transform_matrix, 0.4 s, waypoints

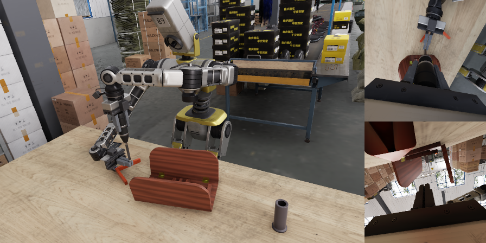R 489 -56 855, -2 100 0, -100 -2 0, 2. L 489 -47 1040, 0 0 -100, -100 -3 0, 38. Base. Camera 1087 664 1462, -74 -52 -43, -53 84 -10
right matrix: -0.001 -1.000 -0.020 0.489 -0.004 -0.020 1.000 -0.056 -1.000 0.001 -0.004 0.855; gripper: 0.002
left matrix: 0.027 -1.000 0.000 0.489 -1.000 -0.027 0.005 -0.047 -0.005 0.000 -1.000 1.040; gripper: 0.038
base: 0.000 0.000 0.000

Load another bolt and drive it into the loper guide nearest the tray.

right matrix: -0.001 -1.000 -0.020 0.488 -0.003 -0.020 1.000 -0.054 -1.000 0.001 -0.003 0.865; gripper: 0.005
left matrix: 0.027 -1.000 0.000 0.489 -1.000 -0.027 0.004 -0.047 -0.004 0.000 -1.000 1.041; gripper: 0.000
